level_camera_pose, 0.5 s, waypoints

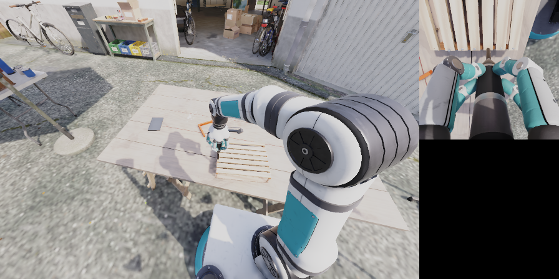R 47 596 438, 3 100 -2, -86 1 -50, 29, tips 0 -22 145, 22 -7 145, 13 18 145, -13 18 144, -21 -6 145. Base. Head 13 51. Camera 1577, 0 78 63, 100 0 0
R512649359503600498414501450029t500500500i500500500m500500500r500500500l500500500 B500500500 E500500

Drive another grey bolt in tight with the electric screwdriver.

R513649359502600499414501450014t503527483i462516468m480464467r523472473l530511478
